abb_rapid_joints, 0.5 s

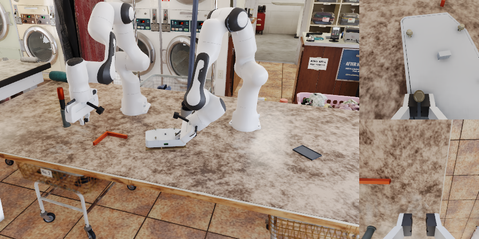R joints 1 12 3 124 -1 44 -84, 620 -321 201, 0 0 -100, 100 -2 0, 17. L joints 58 18 -23 148 125 44 -157, 406 62 73, 17 -75 -64, -97 -23 1, 4. Camera 1658 477 808, -85 -28 -44, -31 95 0
T_ROB_R: MoveAbsJ [0.6,12.0,3.5,123.8,-1.0,44.3,-83.8], vmax, fine, tool0;
T_ROB_R: g_MoveTo 16.5;
T_ROB_L: MoveAbsJ [57.6,17.5,-22.6,147.7,124.6,44.4,-156.6], vmax, fine, tool0;
T_ROB_L: g_MoveTo 3.8;

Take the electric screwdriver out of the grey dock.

T_ROB_R: MoveAbsJ [0.2,11.0,3.3,124.8,-0.9,44.2,-84.2], vmax, fine, tool0;
T_ROB_R: g_MoveTo 56.5;
T_ROB_L: MoveAbsJ [57.4,16.4,-22.8,148.5,124.0,44.2,-156.6], vmax, fine, tool0;
T_ROB_L: g_MoveTo 18.8;
